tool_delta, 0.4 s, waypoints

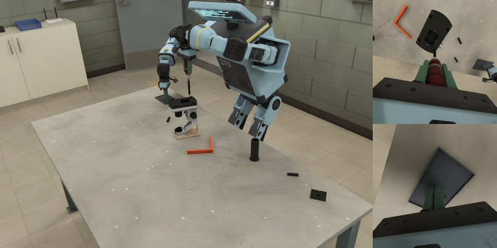R -201 968 2188, 0 100 0, -18 0 -98, 2. L -31 625 1749, 0 100 0, -55 0 84, 31. Base. Camera 983, -3 48 88, 100 6 0

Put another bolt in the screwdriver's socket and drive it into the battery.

R500500500500500500502 L500500504500500500490 B500500500
